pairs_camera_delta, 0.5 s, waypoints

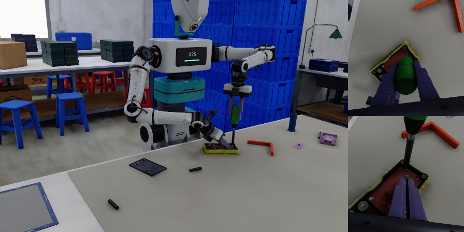R 265 150 1523, 61 51 61, 56 27 -78, 3. L 307 8 1509, -3 95 30, 89 16 -43, 32. Base. Camera 1401, 3 -95 -31

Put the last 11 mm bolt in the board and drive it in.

R: position x=-1 y=-4 z=-3 rotation rx=-0.2 ry=-0.2 rz=+0.4 grip=+1 | L: position x=+3 y=-49 z=-41 rotation rx=+0.1 ry=+0.0 rz=+0.1 grip=-32 | base forward=+0 left=+0 turn_left=+0.0
